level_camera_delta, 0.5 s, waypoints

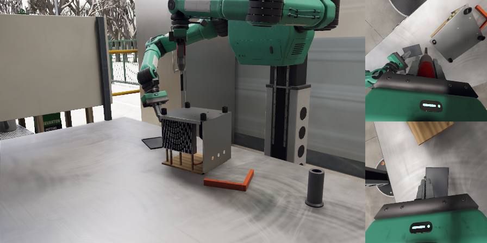R -100 328 1403, 31 86 -41, -83 4 -55, 2. L -6 74 1296, 0 100 0, -4 0 -100, 34. Camera 438, -1 24 97, 100 3 0

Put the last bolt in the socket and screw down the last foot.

R529452472466495476499 L489493521500500500490
